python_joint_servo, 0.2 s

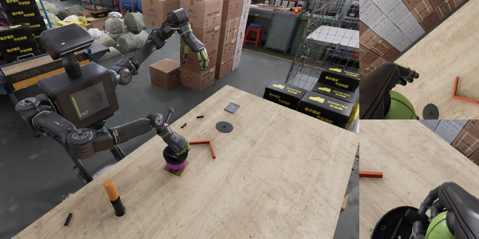R joints 87 -6 -96 74 -122 63 -100, 507 192 141, -9 18 -98, 97 23 -4, 2, tips 18 34 106, 18 57 108, 7 45 63, -10 42 56, -22 42 51. L joints 9 110 29 98 107 -87 17, 378 433 471, 0 0 -100, -100 0 0, 96, tips 15 12 123, 21 -106 124, 4 -106 125, -13 -107 122, -28 -104 102. Torso joints 387. Base. Camera 945 -295 884, -52 57 -64, 75 67 -1
right.servo_j([1.520, -0.102, -1.673, 1.290, -2.137, 1.103, -1.751])
right.gripper.move(0.002)
right.move_thumb(0.018, 0.034, 0.106)
right.move_index(0.018, 0.057, 0.108)
right.move_middle(0.007, 0.045, 0.063)
right.move_ring(-0.010, 0.042, 0.056)
right.move_little(-0.022, 0.042, 0.051)
left.servo_j([0.162, 1.916, 0.505, 1.718, 1.869, -1.521, 0.302])
left.gripper.move(0.096)
left.move_thumb(0.015, 0.012, 0.123)
left.move_index(0.021, -0.106, 0.124)
left.move_middle(0.004, -0.106, 0.125)
left.move_ring(-0.013, -0.107, 0.122)
left.move_little(-0.028, -0.104, 0.102)
torso.move(0.387)
base.move(0.000, 0.000, 0.000)

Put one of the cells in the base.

right.servo_j([1.513, -0.099, -1.678, 1.293, -2.146, 1.093, -1.744])
right.gripper.move(0.000)
right.move_thumb(0.017, 0.039, 0.103)
right.move_index(0.019, 0.051, 0.105)
right.move_middle(0.007, 0.045, 0.064)
right.move_ring(-0.011, 0.043, 0.056)
left.servo_j([0.162, 1.912, 0.503, 1.720, 1.867, -1.521, 0.303])
